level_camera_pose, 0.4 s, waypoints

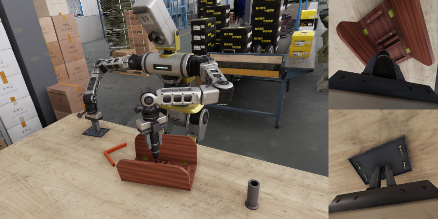R -500 686 1228, 0 100 0, -86 0 52, 14. L -91 519 764, -1 100 0, 87 1 49, 38. Base. Camera 1462, -4 43 90, 100 10 0
R375671557500600500414500552014 L477630441499600500587501549038 B500500500

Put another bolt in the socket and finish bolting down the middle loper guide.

R375672557500600500414500552014 L477631441500600500587500550000
